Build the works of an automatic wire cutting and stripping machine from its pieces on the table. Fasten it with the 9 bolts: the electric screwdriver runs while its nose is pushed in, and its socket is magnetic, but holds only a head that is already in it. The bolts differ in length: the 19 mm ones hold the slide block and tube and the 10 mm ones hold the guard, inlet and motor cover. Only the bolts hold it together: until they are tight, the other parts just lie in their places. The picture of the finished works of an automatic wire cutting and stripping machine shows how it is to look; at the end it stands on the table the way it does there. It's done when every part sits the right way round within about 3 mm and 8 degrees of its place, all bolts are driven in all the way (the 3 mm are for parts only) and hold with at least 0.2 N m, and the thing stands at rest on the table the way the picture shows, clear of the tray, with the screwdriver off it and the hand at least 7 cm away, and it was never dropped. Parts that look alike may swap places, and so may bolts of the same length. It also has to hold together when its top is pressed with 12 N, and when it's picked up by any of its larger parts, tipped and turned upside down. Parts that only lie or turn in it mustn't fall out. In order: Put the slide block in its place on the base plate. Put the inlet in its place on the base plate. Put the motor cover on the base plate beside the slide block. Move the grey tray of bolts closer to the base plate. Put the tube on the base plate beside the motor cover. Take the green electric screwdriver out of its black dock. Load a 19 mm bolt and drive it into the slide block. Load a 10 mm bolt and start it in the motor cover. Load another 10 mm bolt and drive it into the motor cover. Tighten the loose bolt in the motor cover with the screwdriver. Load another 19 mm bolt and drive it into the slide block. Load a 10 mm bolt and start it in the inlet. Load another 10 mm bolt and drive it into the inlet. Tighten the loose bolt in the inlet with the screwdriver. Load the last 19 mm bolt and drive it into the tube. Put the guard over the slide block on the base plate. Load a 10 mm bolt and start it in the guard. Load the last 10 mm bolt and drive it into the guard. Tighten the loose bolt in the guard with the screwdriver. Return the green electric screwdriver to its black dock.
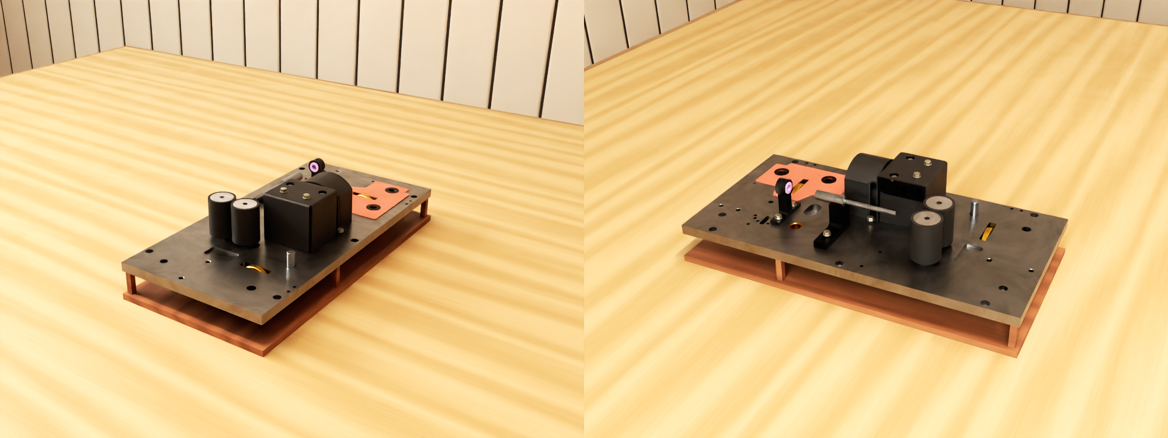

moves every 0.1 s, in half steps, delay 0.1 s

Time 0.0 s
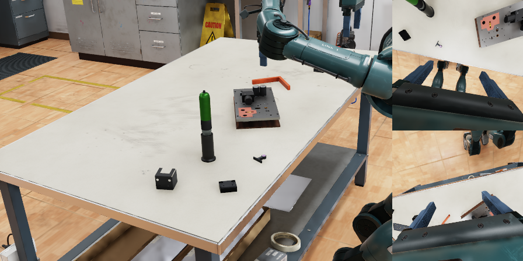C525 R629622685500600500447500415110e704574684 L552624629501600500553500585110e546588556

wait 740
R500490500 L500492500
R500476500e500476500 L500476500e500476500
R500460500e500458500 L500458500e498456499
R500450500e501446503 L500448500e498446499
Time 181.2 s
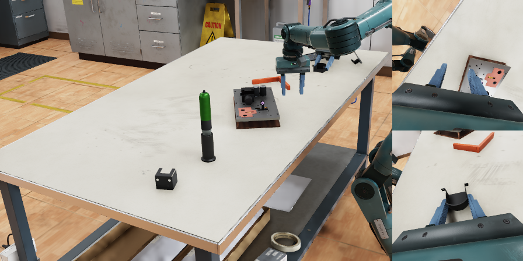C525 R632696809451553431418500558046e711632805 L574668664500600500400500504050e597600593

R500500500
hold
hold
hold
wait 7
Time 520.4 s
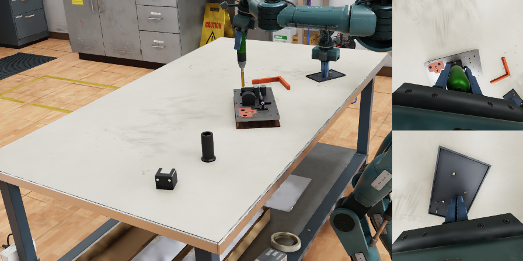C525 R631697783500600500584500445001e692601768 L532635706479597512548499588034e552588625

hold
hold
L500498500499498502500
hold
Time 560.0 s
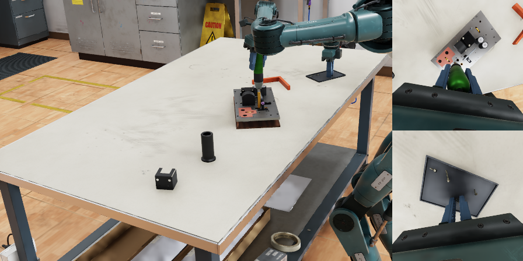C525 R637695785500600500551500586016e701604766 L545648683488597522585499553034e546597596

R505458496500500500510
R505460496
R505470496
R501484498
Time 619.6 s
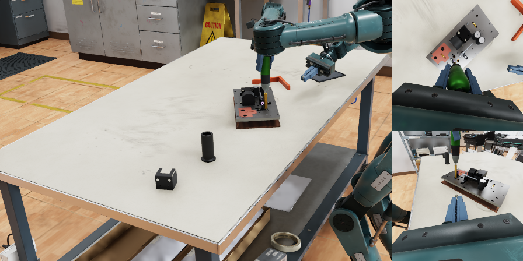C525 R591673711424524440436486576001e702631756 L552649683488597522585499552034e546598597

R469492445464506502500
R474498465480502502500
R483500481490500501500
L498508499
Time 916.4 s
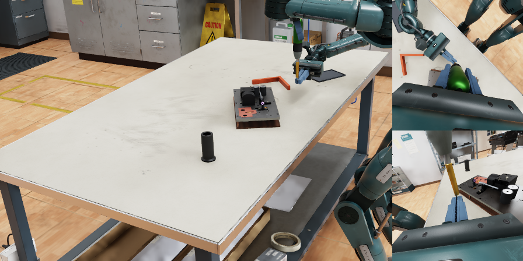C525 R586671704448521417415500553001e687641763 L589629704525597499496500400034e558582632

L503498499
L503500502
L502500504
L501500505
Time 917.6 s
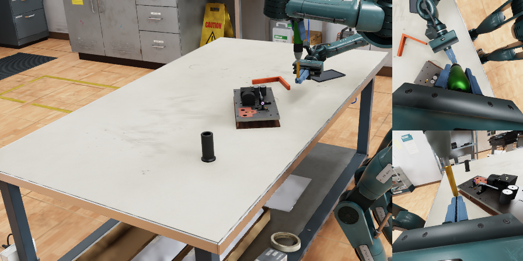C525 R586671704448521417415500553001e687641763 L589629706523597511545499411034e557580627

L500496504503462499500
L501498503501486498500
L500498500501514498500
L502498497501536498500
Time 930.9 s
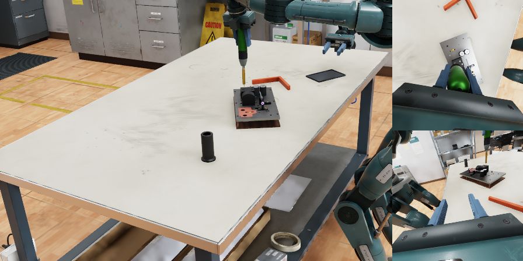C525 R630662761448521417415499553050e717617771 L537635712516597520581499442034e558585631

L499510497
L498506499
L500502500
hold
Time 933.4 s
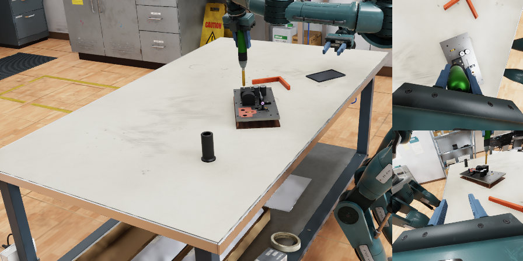C525 R630662761448521417415499553050e717617771 L537636712516597521581499442034e558586631

hold
hold
hold
hold
hold
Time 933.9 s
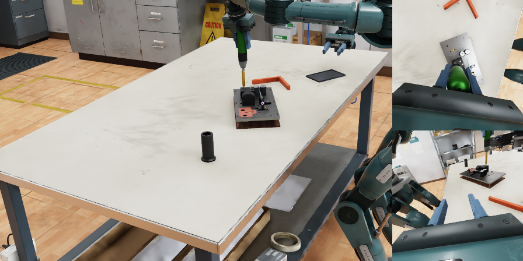C525 R630662761448521417415499553050e717617771 L537636712516596521581499442034e558586631

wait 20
L500498500
L502500501
L502504501501500503500
L503504499
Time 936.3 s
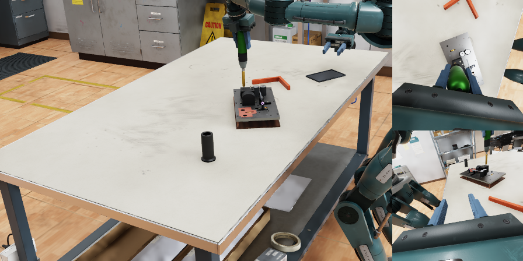C525 R630662761448521417415499553050e717617771 L537637712515597521581500442034e558586631

L501502498
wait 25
L500498500
L500496500
hold
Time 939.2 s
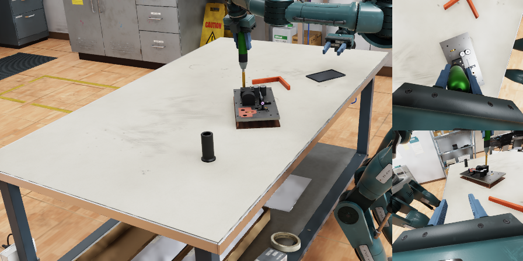C525 R630662761448521417415499553050e717617771 L537637712515597521581500442034e558586631

hold
L500498500
hold
L498500499
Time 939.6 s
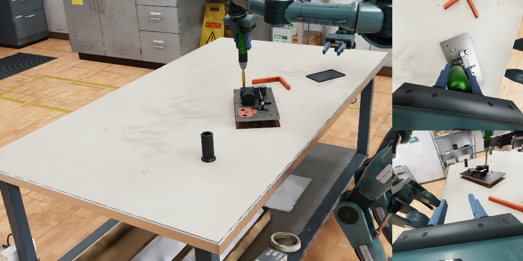C525 R630662761448521417415499553050e717617771 L537637712515597521581500442034e558586631

hold
L500500500500500500500
hold
hold
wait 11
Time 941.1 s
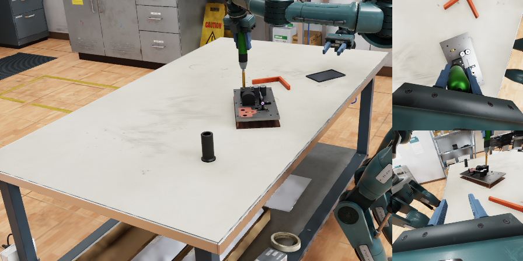C525 R630662761448521417415499553050e717617771 L537637712515597521581500442034e558586631

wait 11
L497504501
L499506502
L499508502500500500500
L500508500
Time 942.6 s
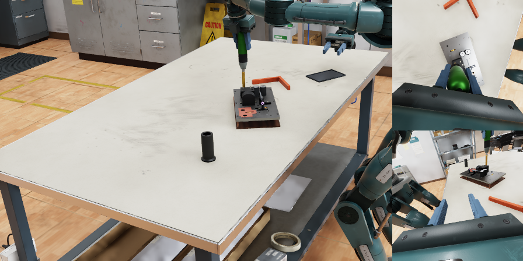C525 R631662761448521417415499553050e717617771 L537638712515597521581499442034e558586631

L500508500
hold
L502508501
hold
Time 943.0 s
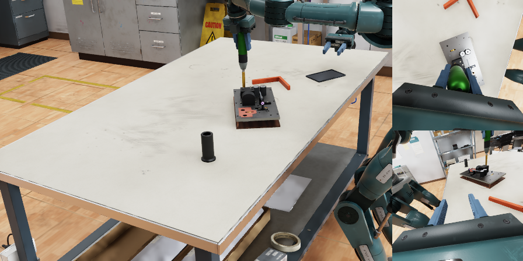C525 R631662761448521417415499553050e717617771 L537638712515597521582500442034e558586631

L502508501
L501510498
hold
hold
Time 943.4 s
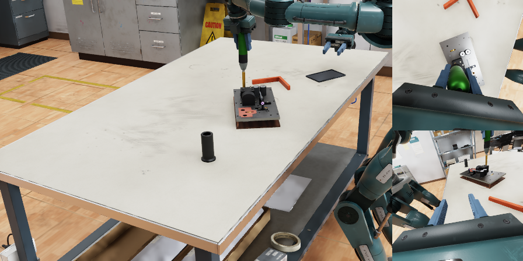C525 R631662761448521417415499553050e717617771 L537638712515597521581500442034e557587631

L502508501
hold
hold
L501510498
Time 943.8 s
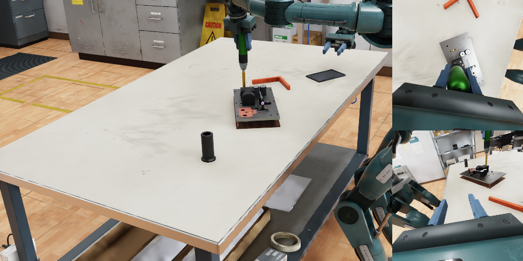C525 R631662761448521417415499553050e717617771 L537638712515597521581500442034e558587631

hold
L500510500
hold
L502510501498500499500
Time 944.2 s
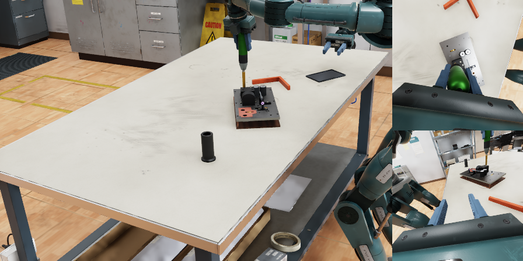C525 R631662761448521417415499553050e717617771 L537638712515596521581500442034e557587631

hold
L500510500
L500512500
hold
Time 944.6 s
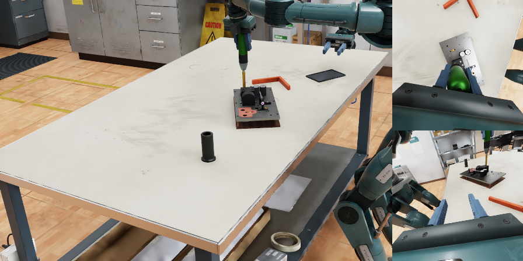C525 R631662761448521417415499553050e717617771 L537638712515597521582500442034e558587631

L499510502
hold
hold
L500510500
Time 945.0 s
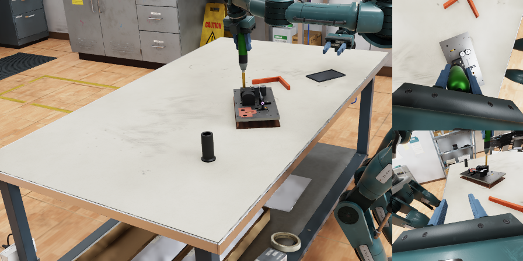C525 R631662761448521417415499553050e717617771 L537639712516597520582499442034e558587632

L499510502
hold
L500510500
hold
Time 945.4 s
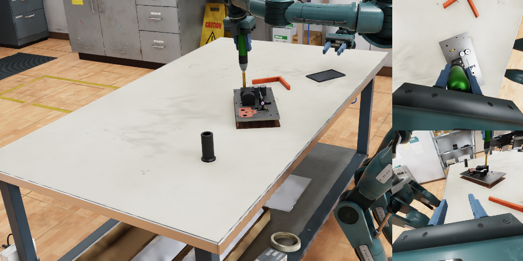C525 R631662761448521417415499553050e717617771 L537639712515597520582499442034e558587632

hold
L500510500
hold
hold
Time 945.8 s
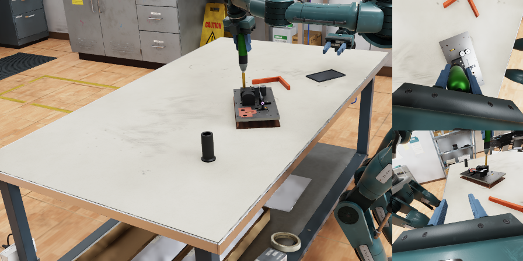C525 R631662761448521417415499553050e717617771 L537639712515597521582500442034e558587631

hold
hold
hold
hold
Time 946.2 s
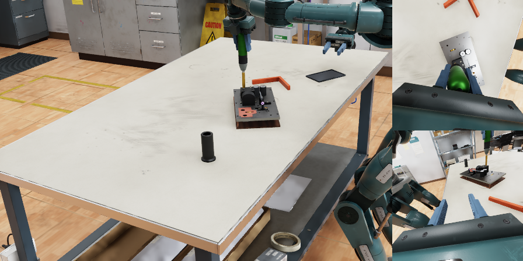C525 R631662761448521417415499553050e717617771 L537639712515597521582500443034e558587631

L500510500
hold
hold
hold
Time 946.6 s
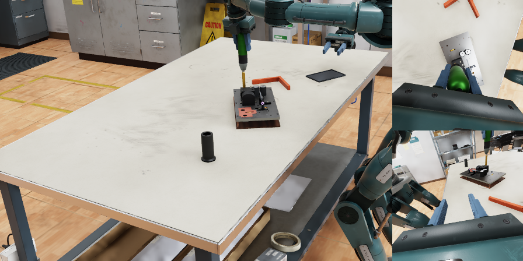C525 R631662761448521417415499553050e717617771 L537639712515597520582499442034e558587632

hold
hold
hold
hold
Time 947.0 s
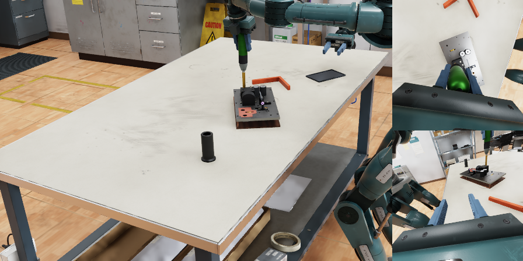C525 R631662761448521417415499553050e717617771 L537639712515597521582499442034e558587631

hold
hold
hold
hold
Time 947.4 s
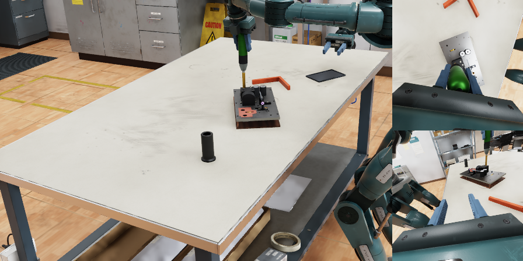C525 R631662761448521417415499553050e717617771 L537639712515597521582499442034e558587631

hold
hold
hold
hold
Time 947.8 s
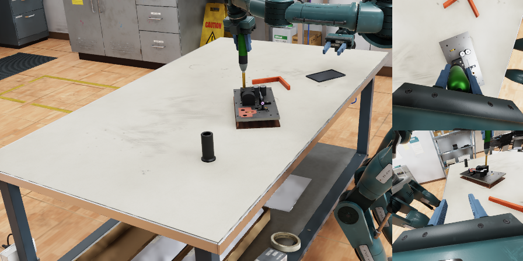C525 R631662761448521417415499553050e717617771 L537639712515597521582499442034e558587631

hold
hold
hold
hold
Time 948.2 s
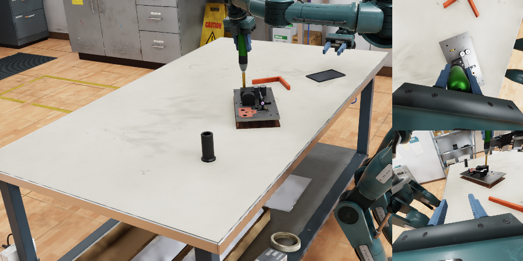C525 R631662761448521417415499553050e717617771 L537639712515597521582499442034e558587631

hold
hold
hold
hold
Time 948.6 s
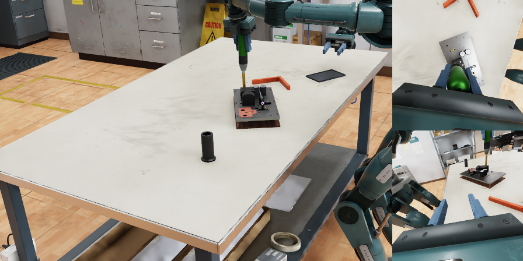C525 R631662761448521417415499553050e717617771 L537639712515597521582499442034e558587631

hold
hold
L501508503
hold
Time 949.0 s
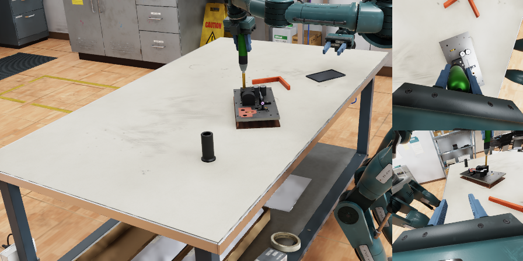C525 R631662761448521417415499553050e717617771 L537639712515597520582499442034e558587631

hold
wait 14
L502502501
L503482502
L510466503
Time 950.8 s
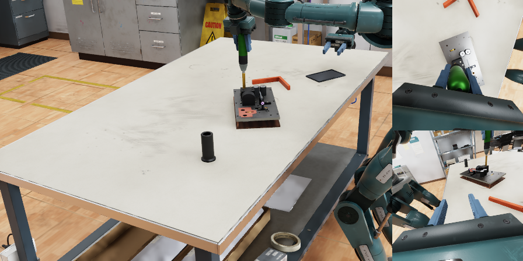C525 R631662761448521417415499553050e717617771 L537638712515597520582499442034e558586631

L525460501
L532470497
L524496498
L514514499
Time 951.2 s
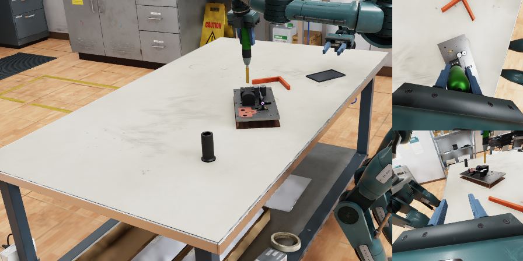C525 R631662761448521417415499553050e717617771 L542633712515597521581500442034e557584629

L507514500
hold
hold
hold
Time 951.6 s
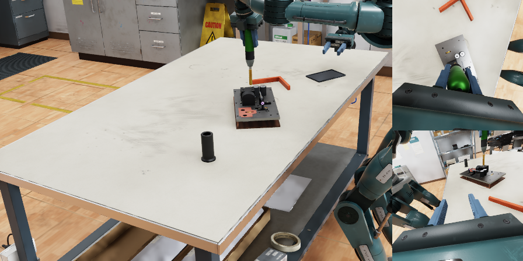C525 R630662761448521417415499553050e717617771 L544635712516597521582499442034e557585629

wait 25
L500500500
L499506497
L499508497
L499506497
L501502498
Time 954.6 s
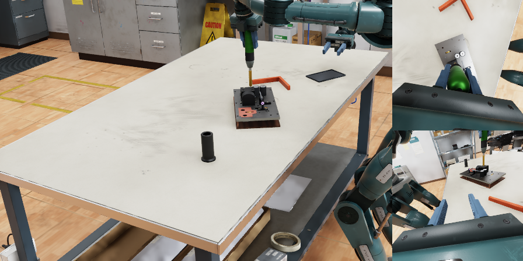C525 R630662761448521417415499553050e717617771 L543637712516597521582499442034e557586628

hold
L500502500
hold
hold
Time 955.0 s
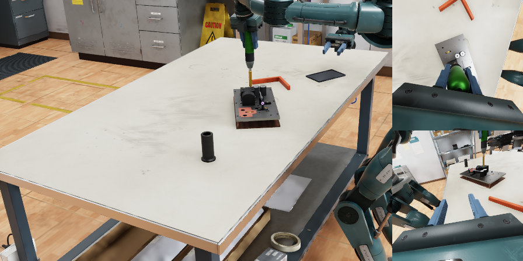C525 R631662761448521417415499553050e717617771 L543637712516596521582499442034e557586628

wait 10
L500504500
L500508500
L499512502
L499512502
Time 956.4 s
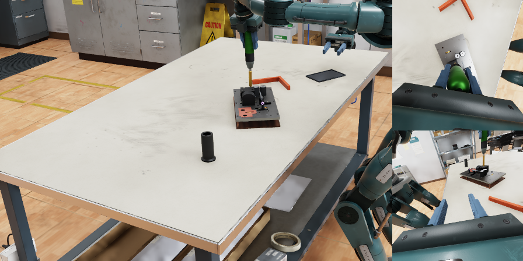C525 R631662761448521417415499553050e717617771 L543637712516597521582500442034e557586628

L499512502
L499510502500500500500
hold
L500508500
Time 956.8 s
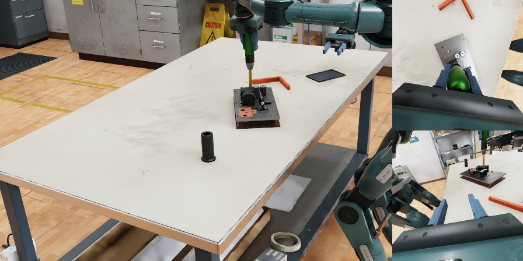C525 R631662761448521417415499553050e717617771 L543638712516597520582499442034e557586629

hold
hold
hold
hold
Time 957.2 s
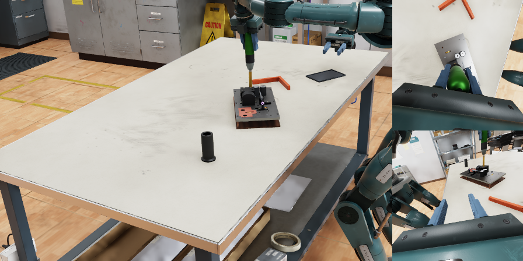C525 R631662761448521417415499553050e717617771 L544638712516597521582499442034e557586629

hold
hold
L500508500
hold
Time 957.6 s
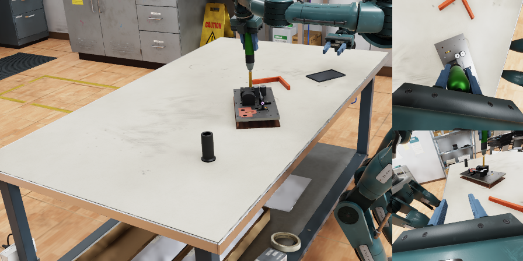C525 R631662761448521417415499553050e717617771 L544638712516597521582499442034e557586628

L499508502
hold
hold
L500508500
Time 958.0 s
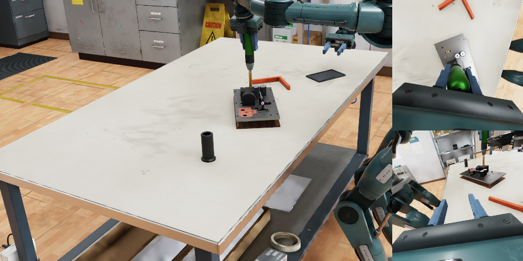C525 R631662761448521417415499553050e717617771 L543639712516597520582499442034e557586629

hold
hold
L500508500
L500508500
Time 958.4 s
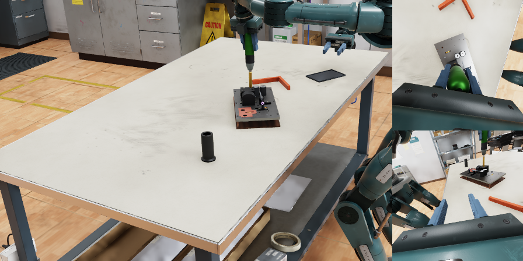C525 R631662761448521417415499553050e717617771 L543639712516597520582499442034e557587629

hold
L500508500
hold
hold
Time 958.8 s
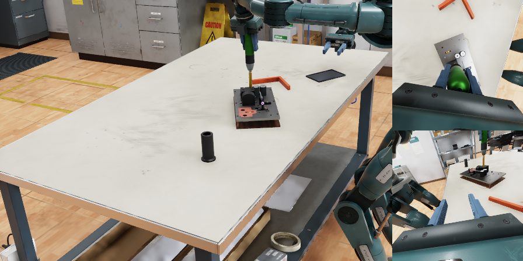C525 R631662761448521417415499553050e717617771 L544639712515597521582499442034e557587628

hold
hold
hold
hold
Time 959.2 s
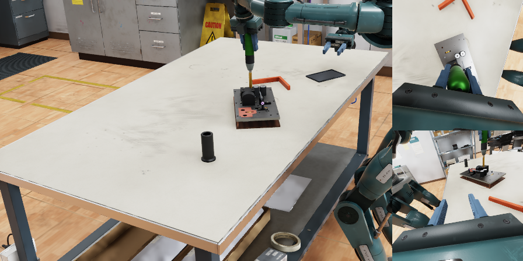C525 R631662761448521417415499553050e717617771 L544639712516597521582499442034e557587628

hold
hold
hold
hold
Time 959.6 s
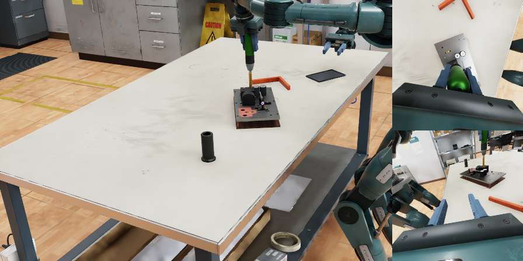C525 R631662761448521417415499553050e717617771 L544639712515597521582499443034e557587628

hold
hold
hold
hold
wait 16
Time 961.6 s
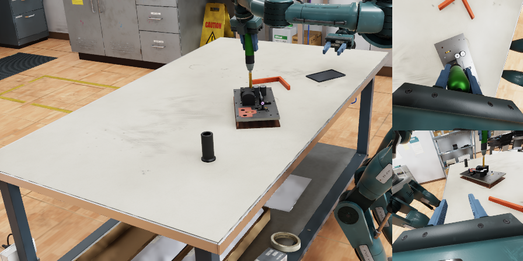C525 R631662761448521417415499553050e717617771 L544639712516597521582499442034e557587628

hold
hold
hold
hold
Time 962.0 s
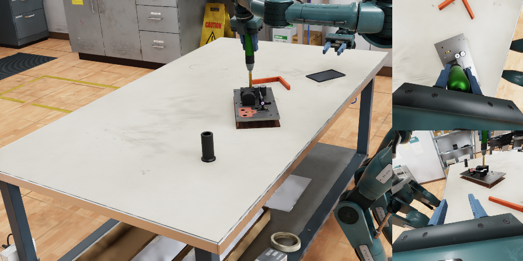C525 R631662761448521417415499553050e717617771 L544639712516597521582499442034e557587628

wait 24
L500504500
L499494502
L500478500e502484501
L499458497
L494434487500498500500
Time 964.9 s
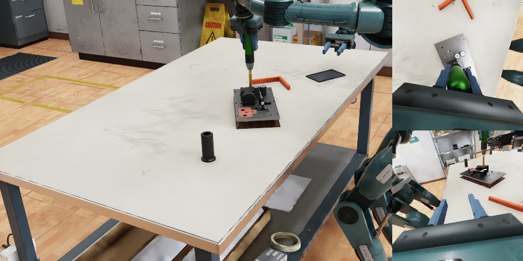C525 R630663761448521417415500553050e717617772 L543635712516597520581499442034e557584628

L478440458500492500500
L463456428500486500500
L458472409500484500500
L456482403500484500500
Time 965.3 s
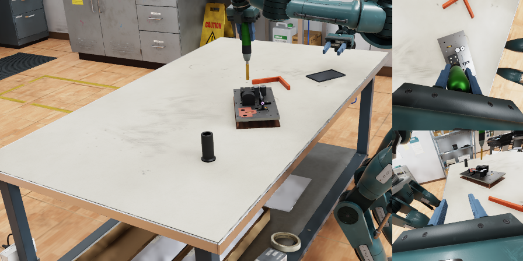C525 R630662761448521417415499553050e717617772 L538626701514597521586499448034e555580616

L456490403500486500500
L456494403500486500500
L454494402498486499500
L454494402498486499500
